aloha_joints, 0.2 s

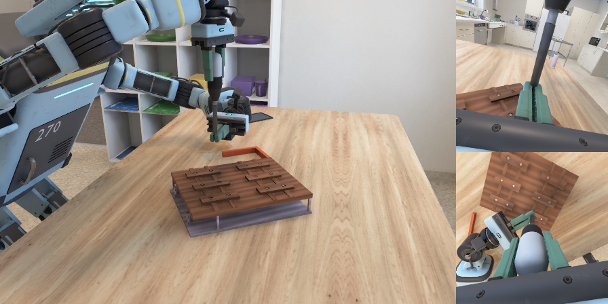R joints 147 -5 -85 48 -73 108 -104, 559 32 1099, 1 -1 -100, -34 -94 0, 36. L joints 94 37 -65 86 -31 53 -81, 558 36 933, -8 -99 -8, -100 8 0, 3. Torso joints 329. Base. Camera 837 -894 1286, -24 90 -38, 97 25 -1
[1.639, 0.648, -1.143, 1.494, -0.548, 0.920, -1.419, 0.03, 2.572, -0.089, -1.490, 0.834, -1.274, 1.883, -1.812, 0.33, 0.329, 0.000, 0.000, 0.000]

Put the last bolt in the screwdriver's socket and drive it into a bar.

[1.641, 0.650, -1.145, 1.496, -0.551, 0.918, -1.415, 0.05, 2.573, -0.088, -1.490, 0.834, -1.274, 1.883, -1.811, 0.24, 0.329, 0.000, 0.000, 0.000]
